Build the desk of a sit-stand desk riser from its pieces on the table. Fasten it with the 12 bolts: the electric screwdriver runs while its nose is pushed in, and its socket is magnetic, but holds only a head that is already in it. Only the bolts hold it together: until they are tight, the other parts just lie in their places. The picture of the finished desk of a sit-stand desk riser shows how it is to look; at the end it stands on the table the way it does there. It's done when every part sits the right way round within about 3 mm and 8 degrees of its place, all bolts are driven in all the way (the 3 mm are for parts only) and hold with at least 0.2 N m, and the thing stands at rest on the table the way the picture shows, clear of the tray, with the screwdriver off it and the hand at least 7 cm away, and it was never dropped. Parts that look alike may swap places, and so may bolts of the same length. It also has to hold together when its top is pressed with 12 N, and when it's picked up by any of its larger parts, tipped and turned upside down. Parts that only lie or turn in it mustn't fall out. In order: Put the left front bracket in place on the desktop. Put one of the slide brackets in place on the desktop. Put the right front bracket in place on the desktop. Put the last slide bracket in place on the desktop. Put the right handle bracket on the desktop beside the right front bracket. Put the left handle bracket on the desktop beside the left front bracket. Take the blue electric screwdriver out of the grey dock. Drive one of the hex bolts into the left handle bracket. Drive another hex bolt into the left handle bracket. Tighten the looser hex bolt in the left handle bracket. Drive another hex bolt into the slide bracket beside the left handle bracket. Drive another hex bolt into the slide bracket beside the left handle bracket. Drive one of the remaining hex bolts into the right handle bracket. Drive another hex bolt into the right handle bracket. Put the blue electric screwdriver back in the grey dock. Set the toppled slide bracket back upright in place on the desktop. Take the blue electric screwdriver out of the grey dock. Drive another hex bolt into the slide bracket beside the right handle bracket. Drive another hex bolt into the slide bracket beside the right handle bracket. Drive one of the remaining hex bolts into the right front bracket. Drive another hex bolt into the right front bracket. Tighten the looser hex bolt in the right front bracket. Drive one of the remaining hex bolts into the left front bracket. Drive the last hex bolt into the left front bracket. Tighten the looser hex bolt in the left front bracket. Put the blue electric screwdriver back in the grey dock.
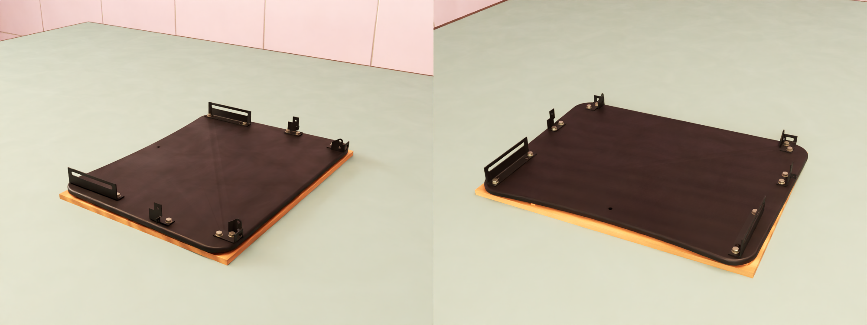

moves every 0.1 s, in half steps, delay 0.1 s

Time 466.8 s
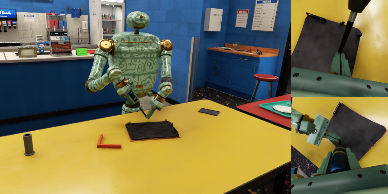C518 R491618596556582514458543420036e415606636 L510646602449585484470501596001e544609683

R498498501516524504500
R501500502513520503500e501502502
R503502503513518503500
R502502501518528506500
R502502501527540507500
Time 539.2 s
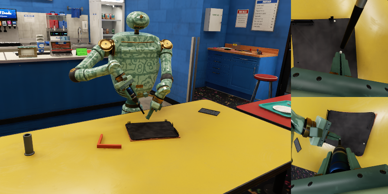C518 R488614602555584496434540437036e392588630 L509647601458591502504500600001e543600673

R507512502485478500500
L500496500
hold
hold
hold
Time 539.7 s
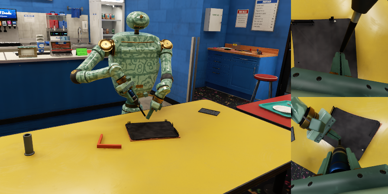C518 R490617603556583496446533423036e393590631 L509647601458591502504500600001e543600673

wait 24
R502498499
R504502501
R506504500
R504504501496496501500
R502504501494492502500
R502502501
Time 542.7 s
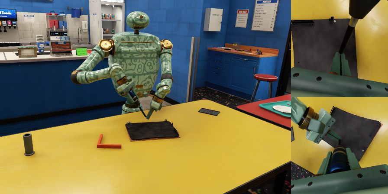C518 R491618602555583496446532422036e394591631 L509647601458591502504500600001e543600673

R502500501502504499500
R501500502506510498500
R501502502506512500500
R502502501500500500500
R502500499488482501500
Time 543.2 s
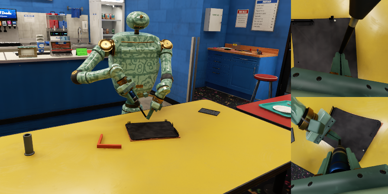C518 R491619602555583496444534425036e394591631 L510647601459591502504500600001e543600673

R502500499480470501500
R501500502473462501500
R501500502477466500500e503510505
R502500501484478500500
R502500501492488500500
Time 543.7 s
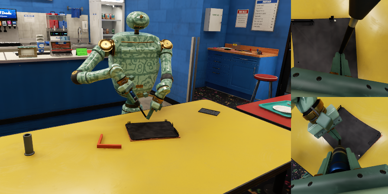C518 R491619603556583497466520408036e394591631 L510647601459591502504500600001e543600673

hold
hold
hold
hold
hold
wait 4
